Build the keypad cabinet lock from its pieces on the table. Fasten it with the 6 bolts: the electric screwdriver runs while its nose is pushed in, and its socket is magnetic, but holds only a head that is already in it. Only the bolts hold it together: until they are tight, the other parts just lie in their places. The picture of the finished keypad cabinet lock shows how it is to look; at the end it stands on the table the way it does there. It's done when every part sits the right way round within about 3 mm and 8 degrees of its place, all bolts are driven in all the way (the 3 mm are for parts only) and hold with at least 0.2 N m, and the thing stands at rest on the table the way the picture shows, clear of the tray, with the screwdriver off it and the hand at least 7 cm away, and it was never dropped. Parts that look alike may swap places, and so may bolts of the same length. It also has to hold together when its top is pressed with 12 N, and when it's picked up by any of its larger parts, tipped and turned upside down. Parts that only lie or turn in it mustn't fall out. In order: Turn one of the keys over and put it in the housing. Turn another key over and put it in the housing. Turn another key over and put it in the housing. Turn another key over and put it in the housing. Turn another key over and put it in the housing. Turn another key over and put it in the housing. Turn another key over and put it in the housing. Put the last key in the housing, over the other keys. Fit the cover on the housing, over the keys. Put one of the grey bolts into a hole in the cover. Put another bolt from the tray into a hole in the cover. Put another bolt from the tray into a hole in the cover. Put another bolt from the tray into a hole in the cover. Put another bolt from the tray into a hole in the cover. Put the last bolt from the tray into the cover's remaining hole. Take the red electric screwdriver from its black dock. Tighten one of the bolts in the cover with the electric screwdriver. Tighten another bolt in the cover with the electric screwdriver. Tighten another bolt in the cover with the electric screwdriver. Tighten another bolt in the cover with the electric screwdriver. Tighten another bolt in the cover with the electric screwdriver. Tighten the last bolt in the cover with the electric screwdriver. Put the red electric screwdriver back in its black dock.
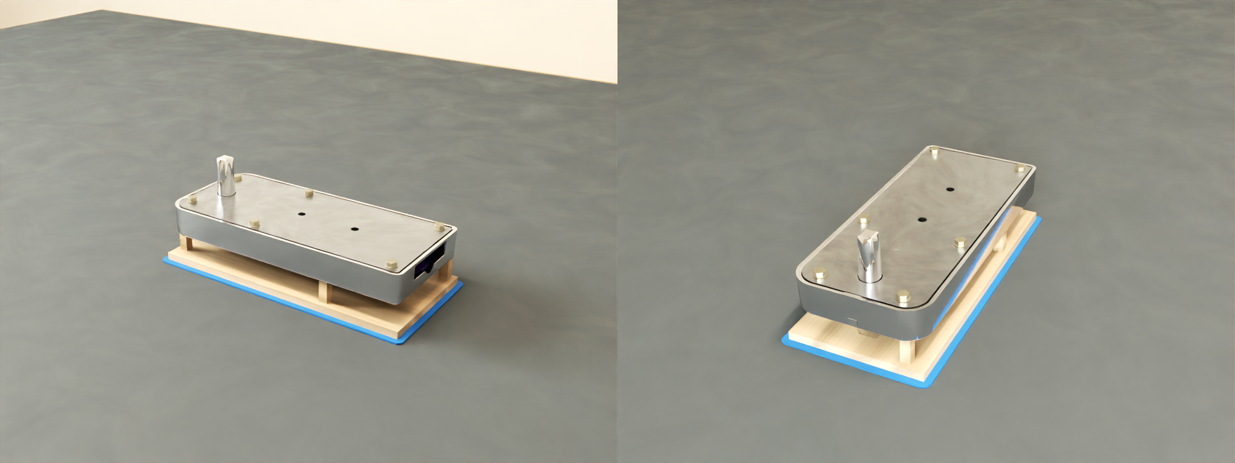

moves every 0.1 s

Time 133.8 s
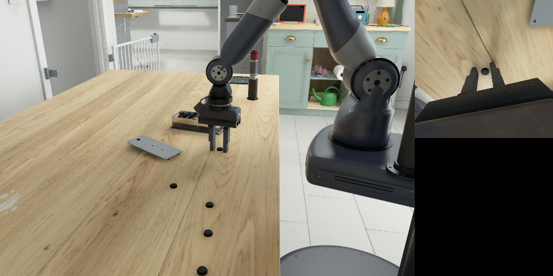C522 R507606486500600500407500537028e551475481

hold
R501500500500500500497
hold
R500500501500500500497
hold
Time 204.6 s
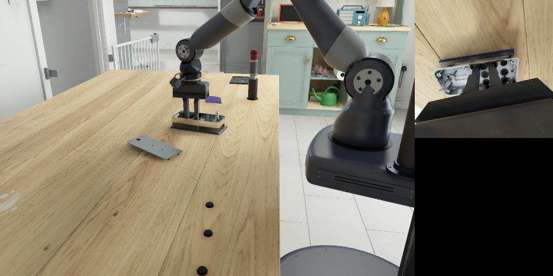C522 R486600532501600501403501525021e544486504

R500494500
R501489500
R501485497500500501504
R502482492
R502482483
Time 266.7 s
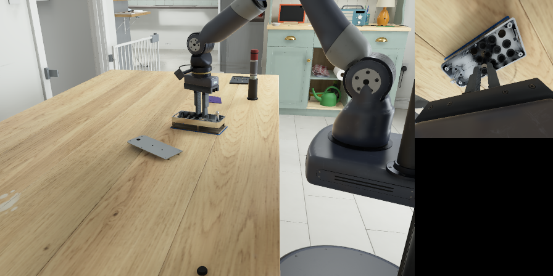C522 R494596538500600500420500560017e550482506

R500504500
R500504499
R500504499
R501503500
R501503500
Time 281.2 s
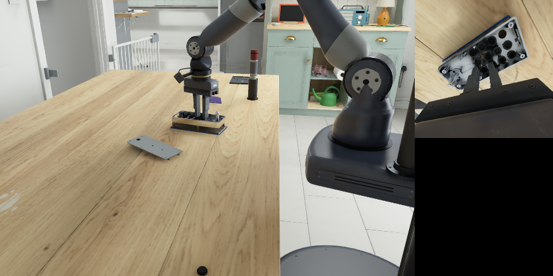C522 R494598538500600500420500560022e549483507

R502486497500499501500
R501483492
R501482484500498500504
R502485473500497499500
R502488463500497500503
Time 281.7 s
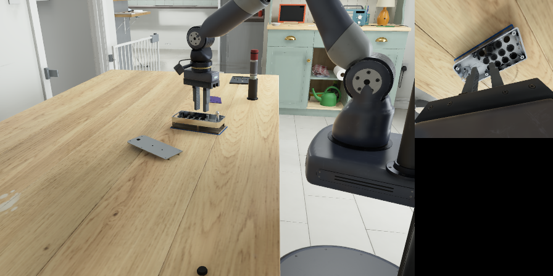C522 R494590531500600500418500557026e553478501

R501493456500496500500
R501497453500495500500
R501499451500495500500
R500498451500496500500
R500499451499496500500
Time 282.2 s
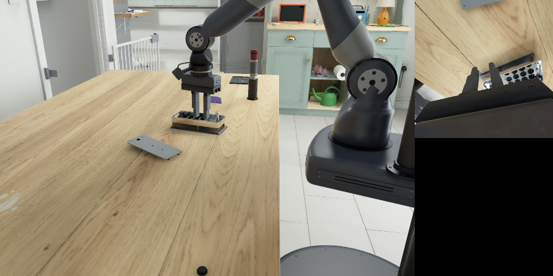C522 R494588506500600501414500551025e555473489

R501499451499495500503
R501499451499495500500
R501498450500496500500
R502499451500496500500
R502500452499495500500
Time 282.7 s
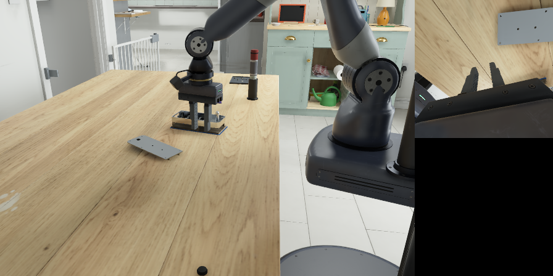C522 R495588479500600501410500543028e556471477

R501500453499495500500
R501499451499495500504
R501499451499496500500
R501499451499496500500
R501500451500495500500
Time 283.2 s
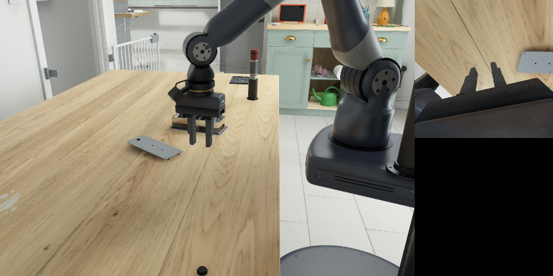C522 R495588452500600500406500535032e556472465

R501500452500495501500
R502500451499496500500
R501499452499496500503
R501499452499495500500
R501499452499495500500
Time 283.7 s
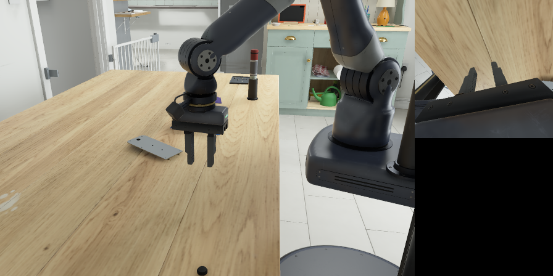C522 R495588425500600501404500527035e555475453

R501499452500496500500
R501500451500496500503
R501500452499495500500
R500500452499495500500
R501500452499495500500
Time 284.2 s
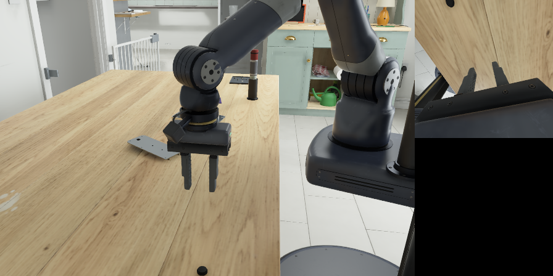C522 R496588399500600501402500518038e553482440

R501500452500496500500
R501502452500496501500
R501506453499496501505
R501511458499496500500
R501515465499496500497
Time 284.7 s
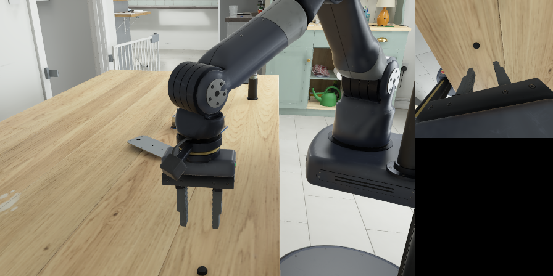C522 R496591373500600501401500511043e551494426

R501517474500497500500
R501515484500498500500
R501511492
R500506498
R500503500
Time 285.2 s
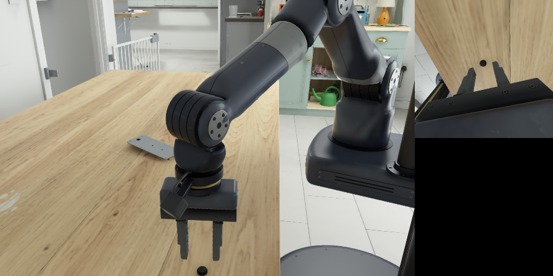C522 R496598365500600501400500507040e549502420

hold
hold
hold
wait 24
R500500501499500500497
R501503500
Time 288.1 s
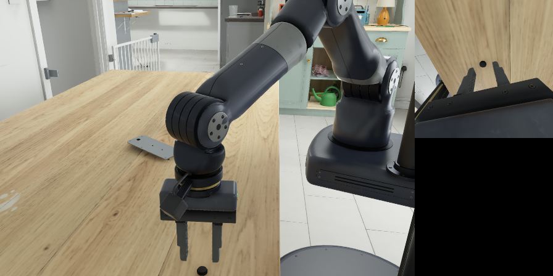C522 R496599365500600500400500507037e549502420

R501507499
R502510499500500500497
R501510499
R501509499500500501497
R501507499
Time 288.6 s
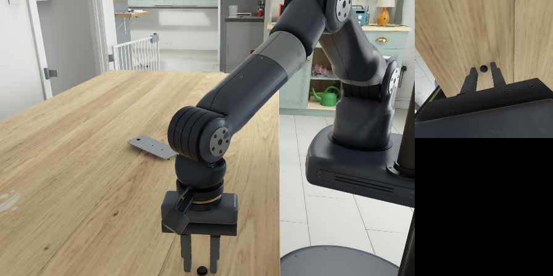C522 R497604364499600500400499507031e548504418

R502505500500500500497
R501503500
R501502500
R501501500
R501501500
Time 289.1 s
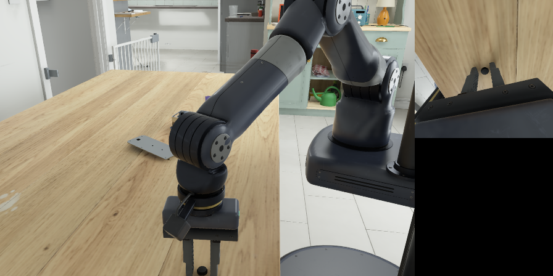C522 R497606364500600500400500507028e548505418

hold
R500501500
R500501501500500500497
R501500501
R501499501500500500497
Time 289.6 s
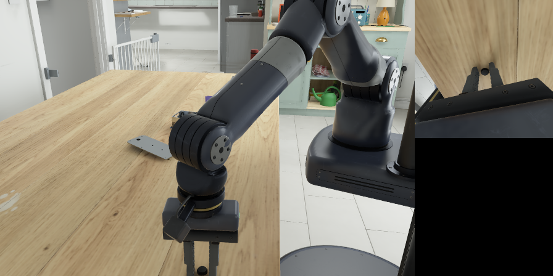C522 R497606364500600500400500507022e548506417

hold
R500499500500500500497
hold
R501500501500500500497
hold
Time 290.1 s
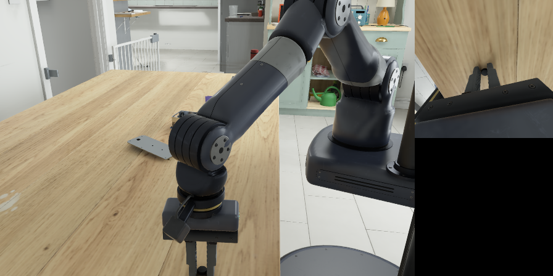C522 R497606363500600500400500507017e548506417

R501499501500500500497
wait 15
R500499501
R500497502499500500500
R500493504
R501486510496501501500
R501480518494502501500
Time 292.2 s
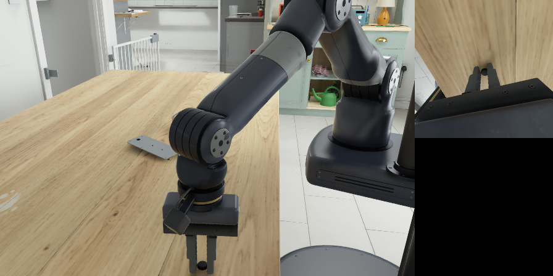C522 R497603365499600498400500508017e549502420

R502476528491503501500
R503477535488503501500
R503481543487503501500
R503488547487504502500
R503493549487504502500
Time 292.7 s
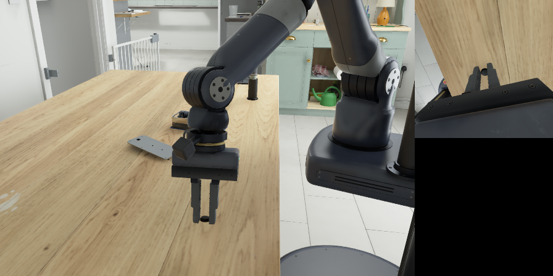C522 R498593385496597476401499514017e553483439

R504497550487504502500
R503498550487504502500
R502498550487504502500
R503498550487504503500
R503499550487504503500
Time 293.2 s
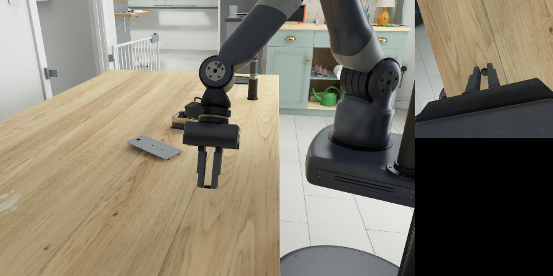C522 R499592412490588453402500522017e555474458

R503499550488503503500
R503499550487503504500
R503499549487504504500
R503499549487504504500
R503499550487503504500
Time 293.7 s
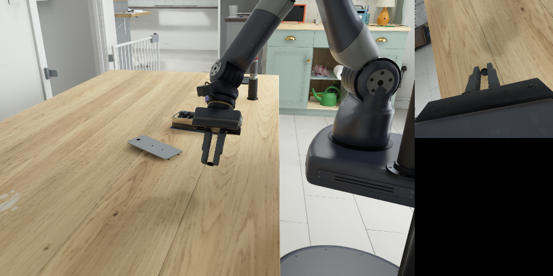C522 R500592439480573435404500529017e552474477

R504501550488503504500
R504505548488504505500
R503510544488504505500
R503515536490503504500
R503517528492502503500
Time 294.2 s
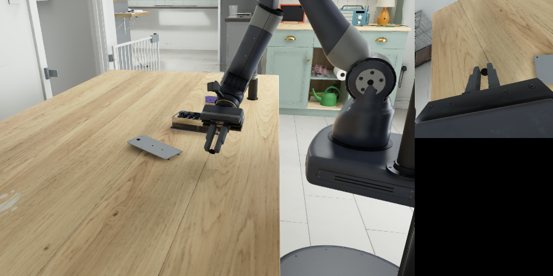C522 R502596463470555422406499535017e545483499

R503517519495501502500
R502514512497501501500
R503509508
R504505507
R504503507
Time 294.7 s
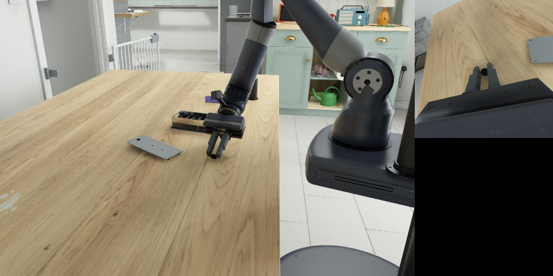C522 R503602470468550419407500537017e541491508

R504502507
R504502508
R504503508
R504504509
R504504508501500500508
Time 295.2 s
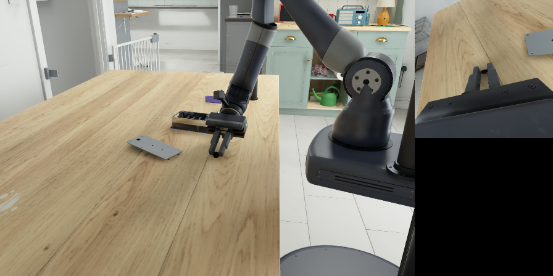C522 R505603474468549419407500537018e542492512

R503503507
R503502505
R502500504
R502500502500500500514
R501500501500500500510
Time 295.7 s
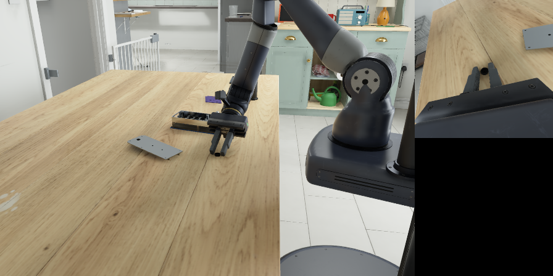C522 R505604477468549419407499537026e542493514

hold
hold
hold
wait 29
R500500500502500499500
R501499500504500498500
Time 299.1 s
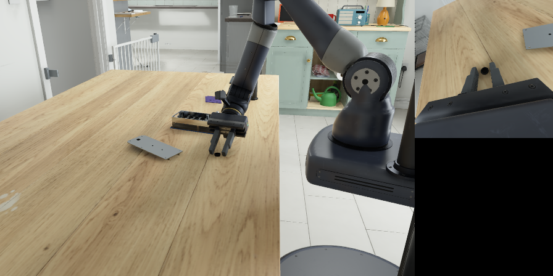C522 R506604477468550420407500537027e542493513

R501498501508500497500
R501497501512499496500
R501497501515499494500
R501499501516498494500
R501500502516498494500
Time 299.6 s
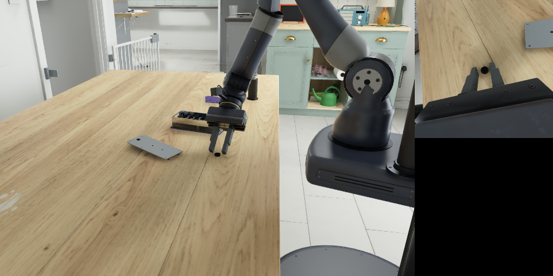C522 R506603478475569433406500535027e547483504

R501501502517498494500
R502501502517498494500
R501500501517498494500
R501500502517498494500
R501500502517498494500
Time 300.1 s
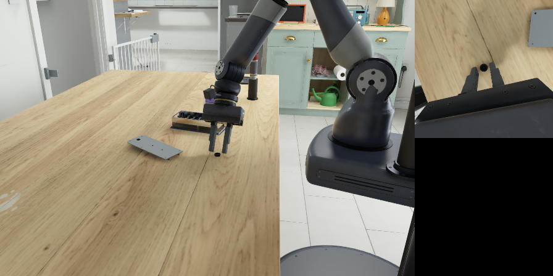C522 R506604479486589457405500531027e551476492

R501500501516498495500
R501501501516498495500
R501501501517498495500
R501500501517498495500
R501500501516498495500
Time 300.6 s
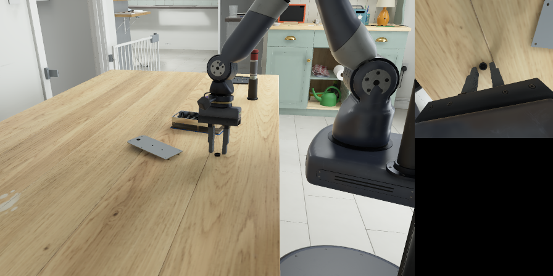C522 R506605479496599487404500527027e552474482

R501500502512498496500
R501500502508499498503
R501500501504500499500
R500501500
R500501500500500500497
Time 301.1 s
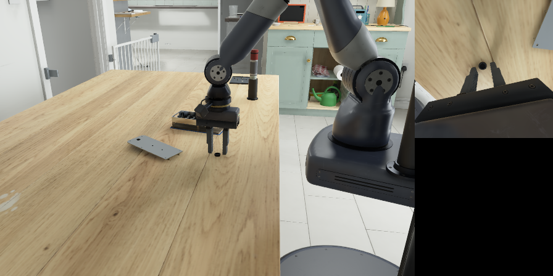C522 R506605479500600500403500526030e551475478

hold
R501500500500500500497
R501501501500500500497
R501501501500500500497
R501500501500500500497
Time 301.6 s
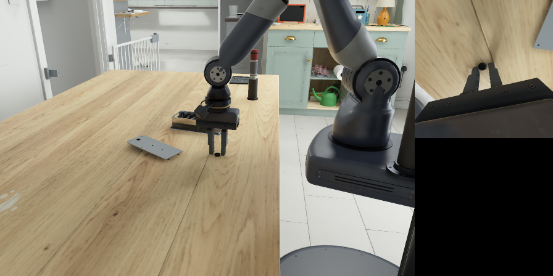C522 R506606480500600500403500526023e551475478

R501499500500500500497
R500499500500500500497
R500499500500500501497
R501499500500500501497
R501499501500500500500
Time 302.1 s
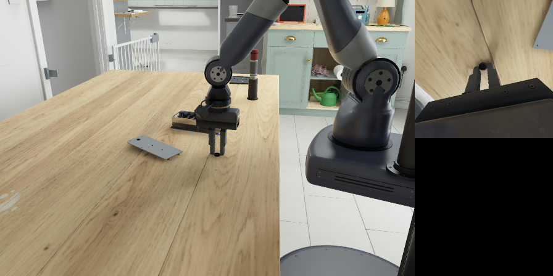C522 R506605479499600500403499526017e551475478

hold
R501498501
R500494501
R499488505
R498483512500499500500
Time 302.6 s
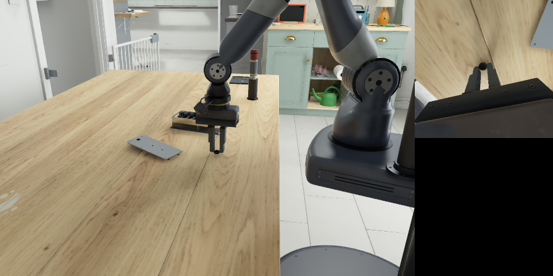C522 R506603480500600501403500526017e553474478

R495480520500498500500
R493479527500498500500
R492483534500498500500
R491488539500497500500
R489494542500497500500
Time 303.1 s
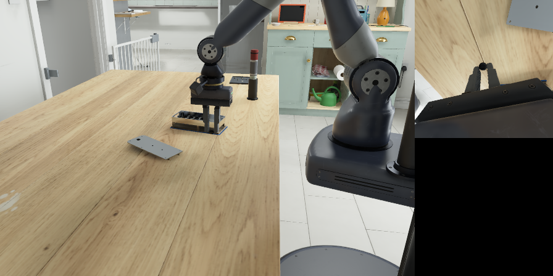C522 R501594496500600500402500522017e557472485

R488497544500497500500
R488499544
R488500545501498500500
R488501543501497500500
R489501539500497500500
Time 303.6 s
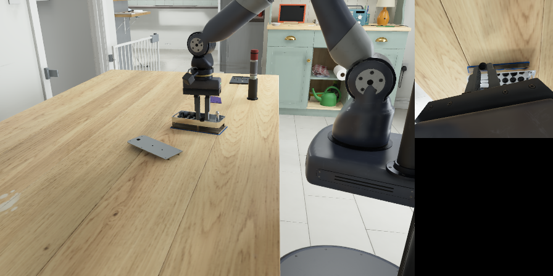C522 R494593519500600500401500517017e552477496

R491502532500498500500
R493503523
R496503513
R498502507
R500501502
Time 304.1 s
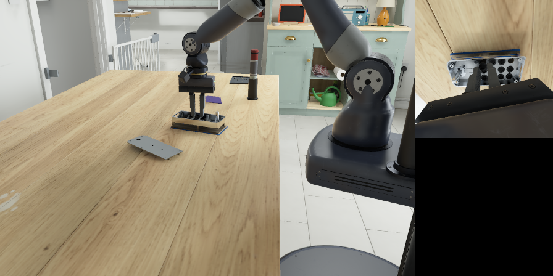C522 R491595531500600500401500515017e549481502

hold
hold
hold
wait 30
R501500500500499500500
R501502500
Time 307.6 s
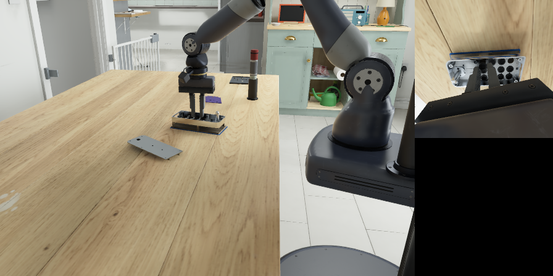C522 R491595531500600500401500515017e548481502

R501504500
R501505500
R501504500
R501504500
R501503500
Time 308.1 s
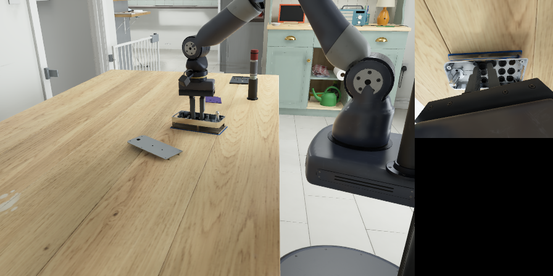C522 R491598531500600500401500514017e547483503

R501503500
R501502500
R501501500
R501501500
hold
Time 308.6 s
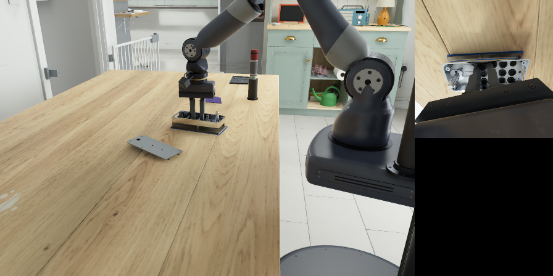C522 R491599531500600500401500514017e547483503

hold
R501500500
hold
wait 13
R501499500500500501504
hold
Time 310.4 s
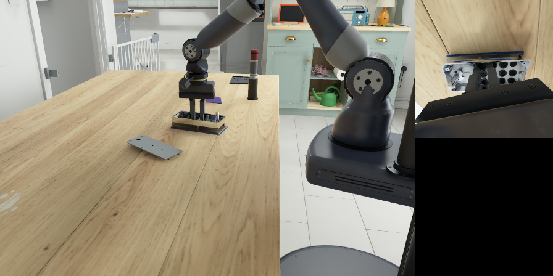C522 R491599531500600500401500514021e547483503

hold
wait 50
R500499500
R500497500
R501493500
R501487500
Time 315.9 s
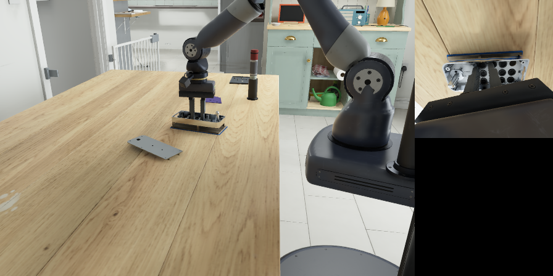C522 R491598531500600500401500514021e547483503

R502483504500502500500
R502482511500506500500
R504483520499511500500
R505487531499516500500
R506491541499520501500
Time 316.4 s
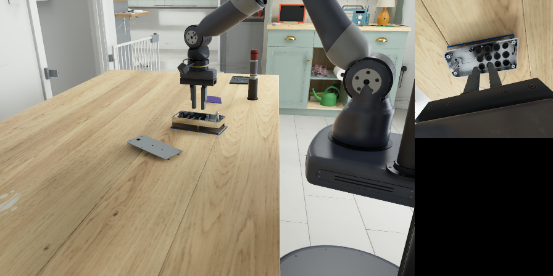C522 R492590539500600499404500530021e551481505

R507495546499523501500
R508498549498525501500
R507499550498525501500
R507499550499524501500
R508499550500525501500
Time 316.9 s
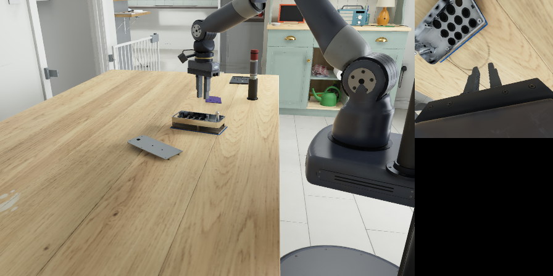C522 R495588565497600497427500568021e552488519

R508500550500525501500
R507500551499525502500
R507500551499524502504
R507500551500524502500
R507503549501524502500
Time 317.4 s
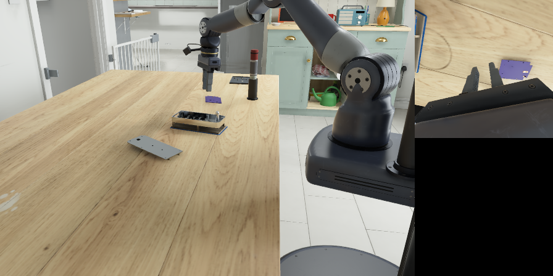C522 R498589593493600497466500594025e553500534

R507508544501523502497
R506512537500519501500
R505515527500515501500
R503514516501510501500
R501510507
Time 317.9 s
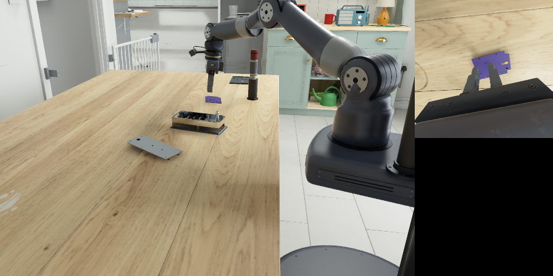C522 R501595611491600500498500600022e554514544

R500505502500501500500
R500501500
R501500499
hold
hold
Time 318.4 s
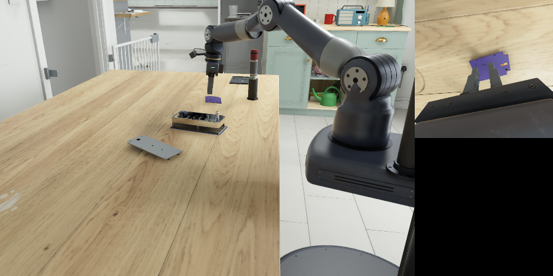C522 R501597611491600500499500600022e554516545

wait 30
R500501499501500501493
R500506499
R500508499500500501500
R500509500
R500507500
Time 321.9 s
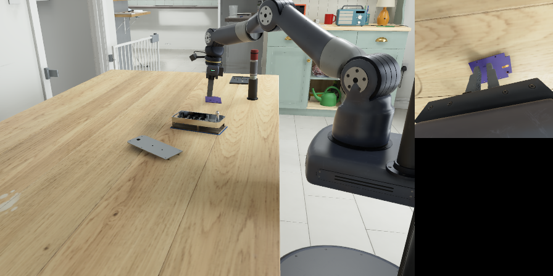C522 R501600611489599501499499600015e554517545

R500506499
R500504499
R501502499
R501501499
R501502499
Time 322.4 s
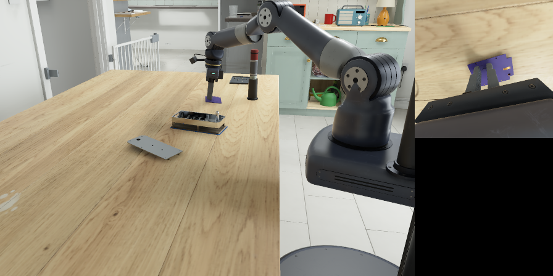C522 R501603611489599501499499600015e553518545

R500502499
R500501500
R500501500
hold
hold
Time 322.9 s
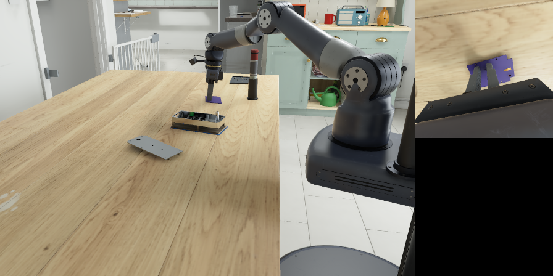C522 R500604611489599501499499600015e553518545

R500500499
R500500499500500500494
hold
R501499500500500500497
hold
